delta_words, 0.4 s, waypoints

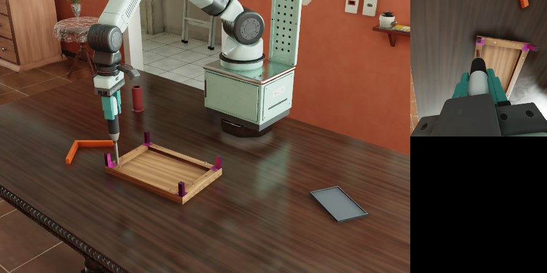R -275 598 1328, 0 100 0, 29 0 96, 32. Camera 815, 0 46 89, 100 0 0

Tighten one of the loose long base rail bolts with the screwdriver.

R right 7 near 3 close 32
